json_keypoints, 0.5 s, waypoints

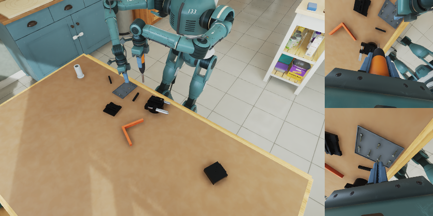R 470 -168 68, 9 28 -96, -77 -59 -24, 3. L 478 -8 297, 0 0 -100, -93 -37 0, 35. Base. Camera 1117 650 1019, -50 -40 -77, -63 78 0
{"right": {"points": [458.9, -201.4, 182.4, 478.3, -161.4, 70.4, 460.8, -174.9, 64.9]}, "left": {"points": [478.1, -8.9, 417.0, 451.9, -18.7, 297.0, 503.5, 2.0, 297.0]}, "base": [0.0, 0.0, 0.000]}

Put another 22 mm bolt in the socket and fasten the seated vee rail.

{"right": {"points": [457.0, -217.7, 182.6, 474.9, -137.7, 94.4, 471.7, -153.1, 82.1]}, "left": {"points": [483.8, -45.8, 430.5, 462.9, -54.0, 310.4, 505.3, -37.0, 310.6]}}
